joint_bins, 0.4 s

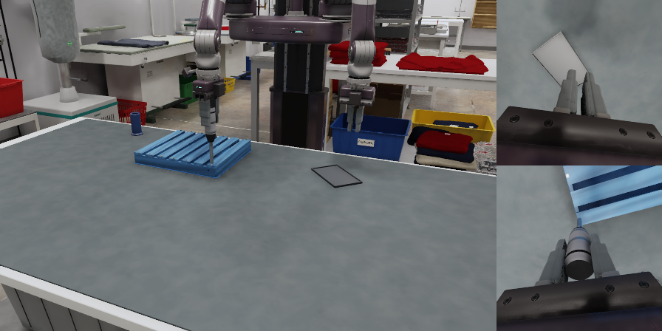R joints -14 72 12 54 0 42 -70, 569 -61 183, 0 0 -100, -100 9 0, 33. L joints 25 38 54 77 1 11 -26, 372 330 152, 0 0 -100, 1 100 0, 12. Torso joints 887. Base. Camera 1628 515 532, -85 -36 -38, -39 92 0

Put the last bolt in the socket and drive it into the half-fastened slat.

128 134 126 123 127 129 128 0 128 129 127 127 128 129 129 33 128 128 128 128
